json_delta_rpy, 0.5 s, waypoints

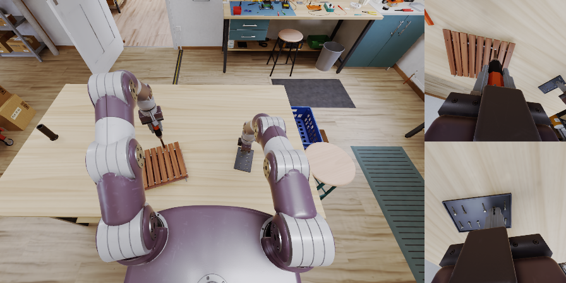R 549 -170 785, 0 0 -100, 99 -17 0, 2. L 543 285 998, -1 0 -100, 33 -94 0, 31. Base. Camera 16 3 1693, 55 1 -83, 2 -100 0

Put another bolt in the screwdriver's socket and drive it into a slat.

{"right": {"position": {"x": 0.9, "y": 0.0, "z": 38.3}, "rotation": {"roll": 0.0, "pitch": 0.2, "yaw": 0.0}, "grip": 0.00}, "left": {"position": {"x": -0.3, "y": 0.0, "z": 1.1}, "grip": 0.00}, "base": {"forward": 0.0, "left": -0.1, "turn_left": 0.0}}
